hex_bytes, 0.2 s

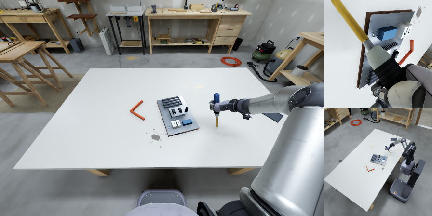R 318 497 455, 6 47 88, -91 39 -15, 0, tips 14 55 98, 17 60 105, 4 32 102, -10 44 100. Base. Head 0 50. Camera 1406, 0 76 65, 100 0 0

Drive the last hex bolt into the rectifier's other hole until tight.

800800800800800800FFF800800800800800800800800800800800800785A477FF800800
